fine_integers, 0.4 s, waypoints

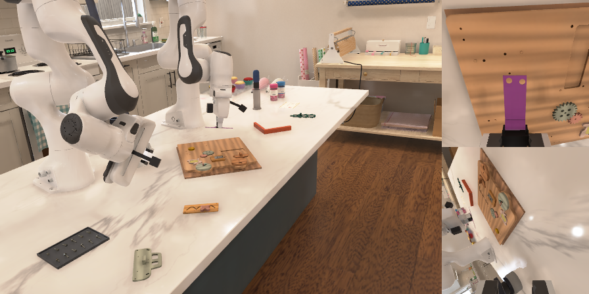R 417 -360 154, 1 83 -56, -19 -55 -81, 28. L 366 136 101, 0 -20 -98, 62 -77 15, 22. Camera 1167 -1151 567, -50 80 -35, 86 51 -6
41725,-35997,15413,-21590,2156,1063,2791,36560,13571,10115,27874,9771,-987,2168

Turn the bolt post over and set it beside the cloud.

39245,-44432,13837,-23533,2044,808,2791,34242,15075,7320,29306,11131,-37,1957
